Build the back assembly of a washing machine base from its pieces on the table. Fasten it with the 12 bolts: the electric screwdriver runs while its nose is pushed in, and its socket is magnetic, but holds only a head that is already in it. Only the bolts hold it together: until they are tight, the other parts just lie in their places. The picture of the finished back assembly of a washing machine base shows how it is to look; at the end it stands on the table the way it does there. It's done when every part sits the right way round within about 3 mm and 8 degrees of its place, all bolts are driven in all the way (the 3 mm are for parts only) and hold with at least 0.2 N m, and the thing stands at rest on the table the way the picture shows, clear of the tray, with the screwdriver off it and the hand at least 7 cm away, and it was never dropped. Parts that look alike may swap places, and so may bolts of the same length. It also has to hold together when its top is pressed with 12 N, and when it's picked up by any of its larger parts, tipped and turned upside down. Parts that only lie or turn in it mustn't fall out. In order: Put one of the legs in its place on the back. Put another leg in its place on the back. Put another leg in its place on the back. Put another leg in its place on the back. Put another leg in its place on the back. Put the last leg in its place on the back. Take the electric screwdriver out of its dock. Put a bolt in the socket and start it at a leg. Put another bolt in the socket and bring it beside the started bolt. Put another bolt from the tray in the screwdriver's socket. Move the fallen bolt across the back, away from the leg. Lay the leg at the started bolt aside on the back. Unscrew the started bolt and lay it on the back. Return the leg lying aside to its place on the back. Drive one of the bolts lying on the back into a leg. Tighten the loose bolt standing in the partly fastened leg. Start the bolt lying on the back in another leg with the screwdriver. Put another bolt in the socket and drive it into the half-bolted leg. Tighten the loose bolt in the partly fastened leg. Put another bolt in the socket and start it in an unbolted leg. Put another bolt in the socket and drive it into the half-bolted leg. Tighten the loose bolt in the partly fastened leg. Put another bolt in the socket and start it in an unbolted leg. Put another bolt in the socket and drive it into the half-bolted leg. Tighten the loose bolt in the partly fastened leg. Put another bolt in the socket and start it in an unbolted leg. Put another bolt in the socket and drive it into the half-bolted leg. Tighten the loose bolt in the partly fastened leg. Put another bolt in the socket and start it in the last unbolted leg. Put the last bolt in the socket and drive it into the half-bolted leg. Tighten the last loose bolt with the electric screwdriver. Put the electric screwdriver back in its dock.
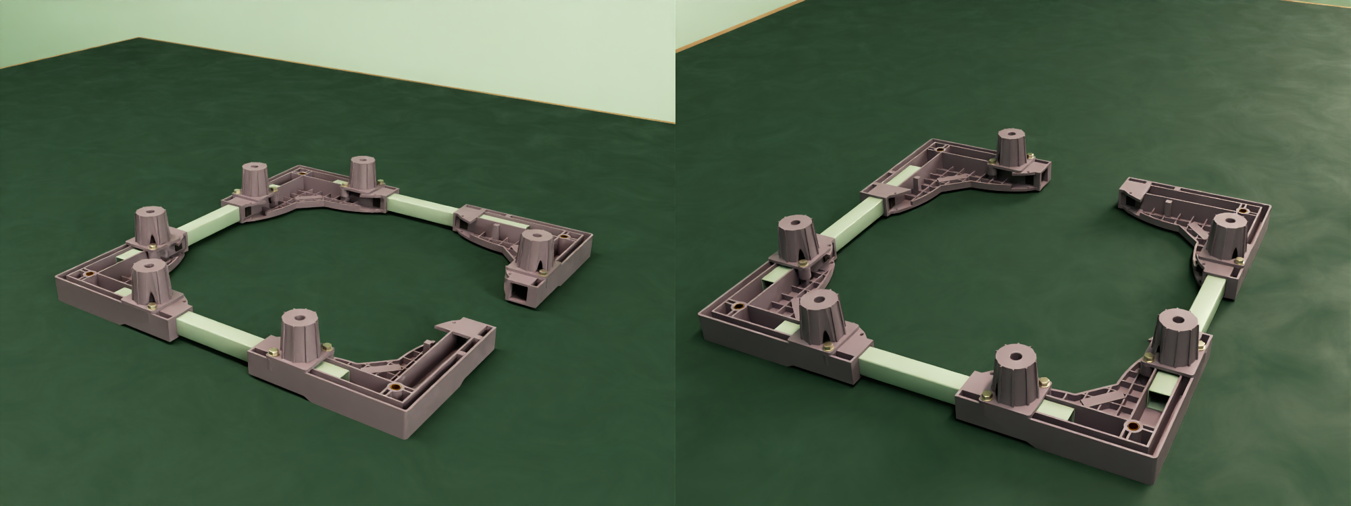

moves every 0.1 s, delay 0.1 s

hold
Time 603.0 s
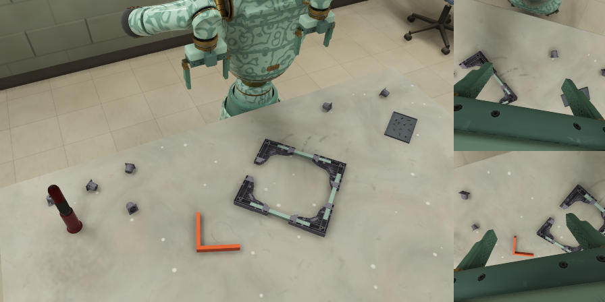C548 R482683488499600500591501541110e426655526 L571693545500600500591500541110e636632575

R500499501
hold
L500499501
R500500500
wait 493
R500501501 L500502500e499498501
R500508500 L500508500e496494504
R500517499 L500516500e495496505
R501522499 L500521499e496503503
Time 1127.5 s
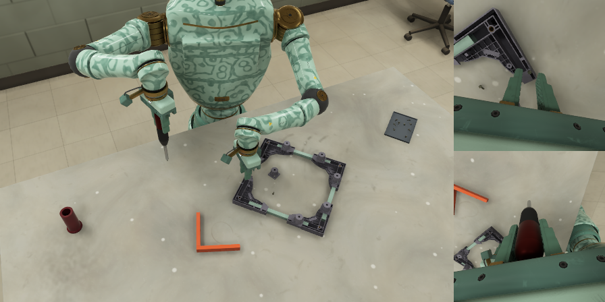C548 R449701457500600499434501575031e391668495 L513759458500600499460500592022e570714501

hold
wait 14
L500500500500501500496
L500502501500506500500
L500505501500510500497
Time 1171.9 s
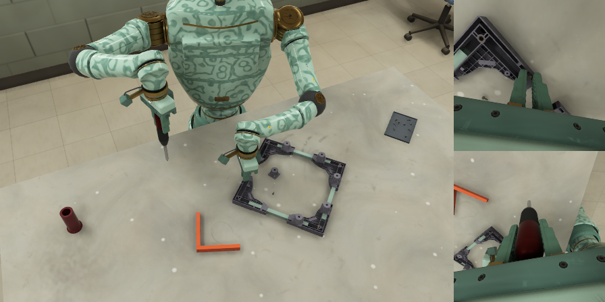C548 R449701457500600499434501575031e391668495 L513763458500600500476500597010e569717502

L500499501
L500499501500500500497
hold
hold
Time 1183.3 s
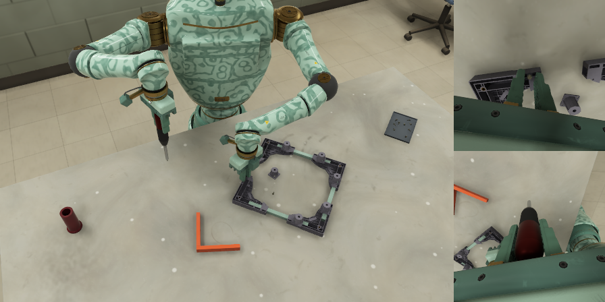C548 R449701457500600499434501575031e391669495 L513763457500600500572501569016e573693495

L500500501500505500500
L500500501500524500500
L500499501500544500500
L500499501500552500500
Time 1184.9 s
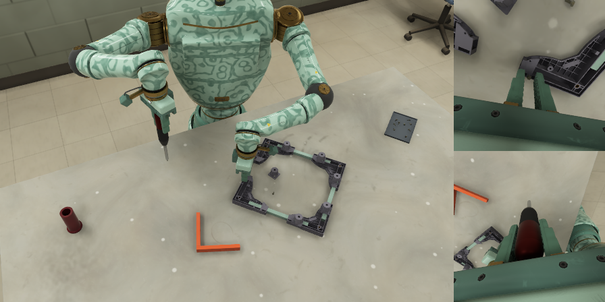C548 R449701457500600499434501575031e391668495 L512763457500600501467501406016e573706498

L500500501499552500500
L500499501499552500500e498511504
L500499501500553500500
L500499501500553500500
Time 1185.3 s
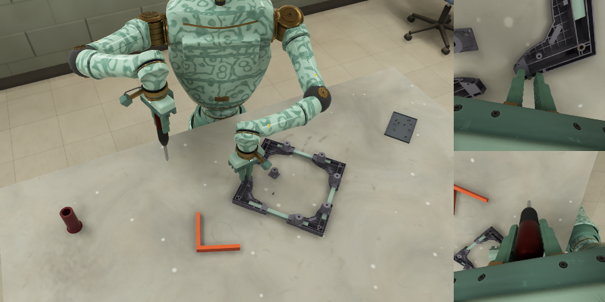C548 R449701457500600499434501575031e391668495 L512763458500600501409500458016e572710499

L500500501499553500500
L500499500499552500500
L500499500500553500500
L500500501500553500500
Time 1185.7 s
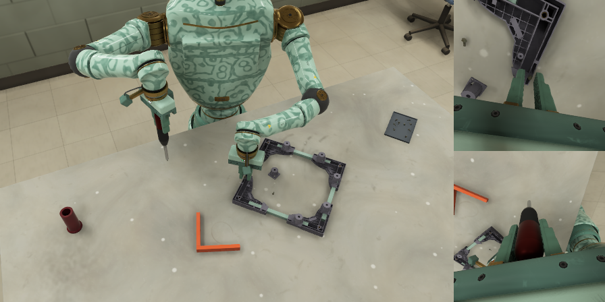C548 R449701457500600499434501575031e391668495 L512763458500600500407500536016e571713501

L500500501500553500500
L500499501500552500500
L500499500500547500500
L500499501500528500500
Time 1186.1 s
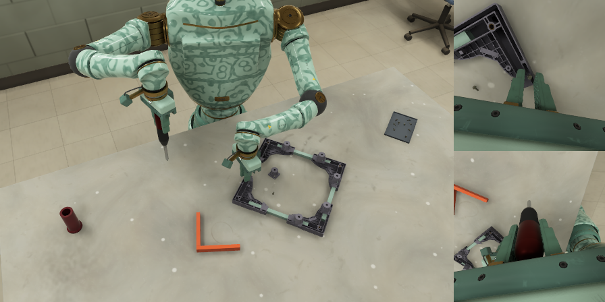C548 R449701457500600499434501575031e391668495 L513763458500600500461500592016e569716501

L500499501500509500500
hold
hold
hold
hold
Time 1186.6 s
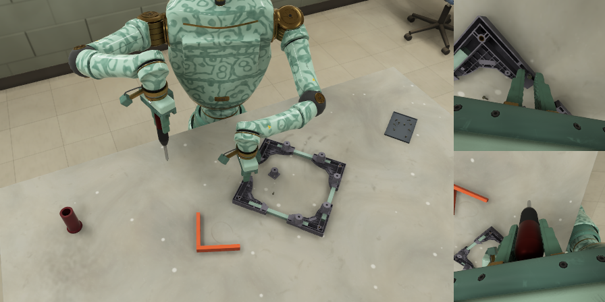C548 R449701457500600499434501575031e391668495 L513763458500600500476500597016e569717502

hold
hold
hold
hold
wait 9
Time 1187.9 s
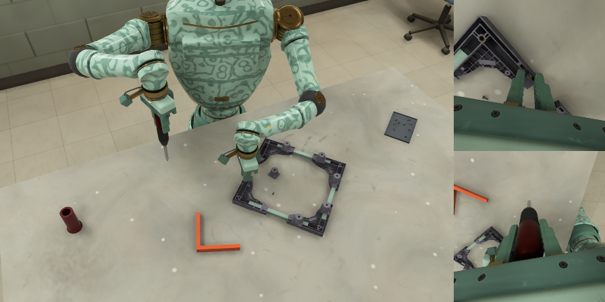C548 R449701457500600499434501575031e391668495 L513763458500600500476500597016e569717502

hold
L500500501
L499500501499500500494
L499500501
L500500501500500500497
hold
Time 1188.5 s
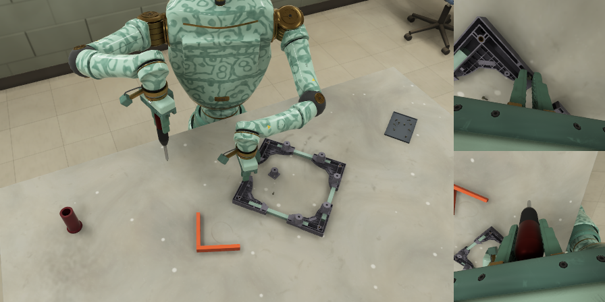C548 R449701457500600499434501575031e391668495 L513763458500600499476501597006e569717502

L500500501500500500497
hold
hold
L500500501500500500504
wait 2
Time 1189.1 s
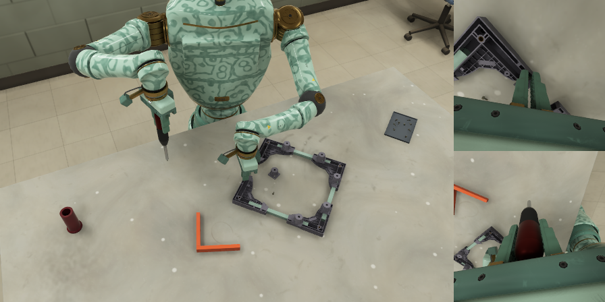C548 R449701457500600499434501575031e391668495 L513763458500600499476501597006e569717502

hold
hold
hold
L501500501500486500500
L501500500500467500500e501499500
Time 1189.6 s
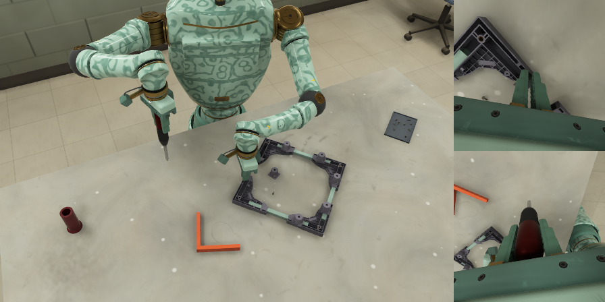C548 R449701457500600499434501575031e391668495 L513763458500600499474501596006e569717502

L501500500500457500500
L501499501500455500500
L500499501500454500500
L500499500500454500500
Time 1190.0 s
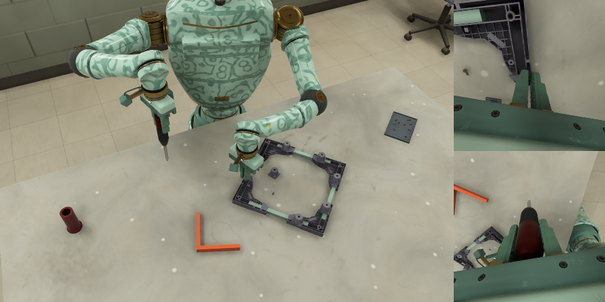C548 R448701457500600499434501575031e391668495 L512763459500600500421500561006e570715501

L500499500500454500500
L500499501500454500500
L500499501500455500500
L500499501500455500500
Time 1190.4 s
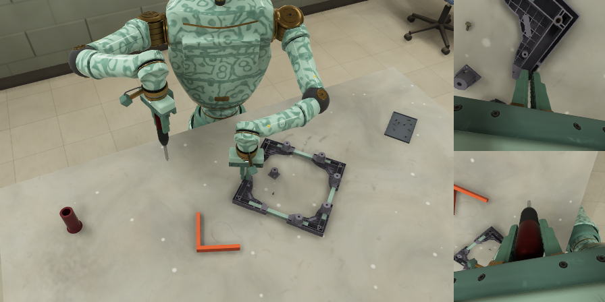C548 R449701457500600499434501575031e391668495 L512763458500600500400500496006e571712500

L500499501500455500500
L500499501500454500500
L500499501500454500500
L500499501500454500500
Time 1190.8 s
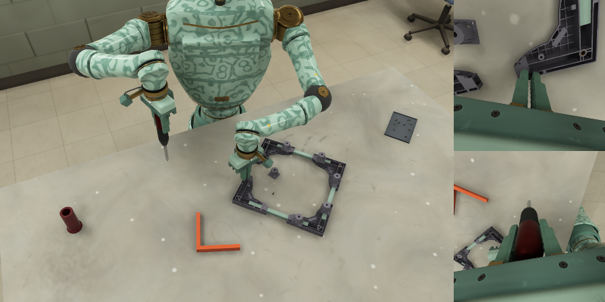C548 R449701457500600499434501575031e391668495 L511763458500600500426500433006e572709499

L500499500500454500500
L500499500500454500500e499496498
L500500500500454500500
L500500501500454500500
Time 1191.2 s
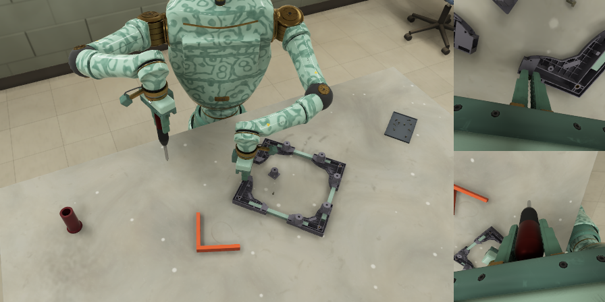C548 R449701457500600499434501575031e391668495 L511763457500600501487501401006e572706498

L500500501500454500500
L500500501500455500500
L500500501500455500500
L500500500500454500500
